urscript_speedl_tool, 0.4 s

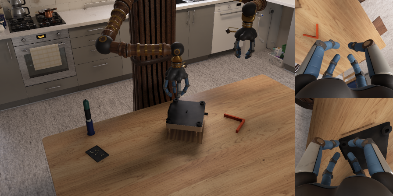R 139 891 1531, -1 100 0, 17 0 -98, 46, tips 0 -33 179, 33 0 179, 0 33 179, -32 0 178. L 575 736 1724, 0 100 0, -43 0 90, 44, tips 0 32 179, 32 0 179, 0 -32 179, -32 0 179. Base. Camera 1832, -2 51 86, 100 4 0

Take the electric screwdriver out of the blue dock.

speedl(in_tool([0.001, 0.001, -0.041, 0.00, 0.00, 0.00]), a=5) # right
rq_move(195) # right
set_thumb([0.000, 0.000, 0.000]) # right
set_index([0.000, 0.000, 0.000]) # right
set_middle([0.000, 0.000, 0.000]) # right
set_ring([0.000, 0.000, 0.000]) # right
speedl(in_tool([0.001, 0.001, -0.042, 0.00, 0.00, 0.00]), a=5) # left
rq_move(197) # left
set_thumb([0.000, 0.000, 0.000]) # left
set_index([0.000, 0.000, 0.000]) # left
set_middle([0.000, 0.000, 0.000]) # left
set_ring([0.000, 0.000, 0.000]) # left
set_base([0.000, 0.000, 0.000])
